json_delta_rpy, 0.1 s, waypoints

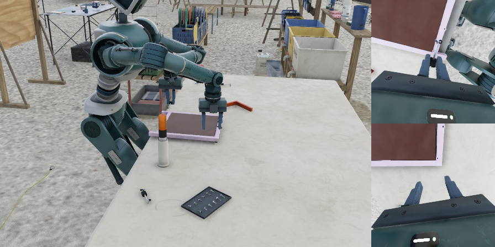R 471 -232 91, 0 0 -100, 98 22 0, 56. L 237 40 83, 0 1 -100, -100 -3 0, 16. Base. Camera 602 -1654 738, -15 90 -41, 99 17 1

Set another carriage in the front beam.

{"right": {"position": {"x": -7.7, "y": -97.0, "z": -0.6}, "rotation": {"roll": -0.2, "pitch": 0.2, "yaw": 0.3}}, "left": {"position": {"x": -5.4, "y": -11.3, "z": -10.7}, "rotation": {"roll": -0.3, "pitch": -0.2, "yaw": -1.6}, "grip": 0.00}}
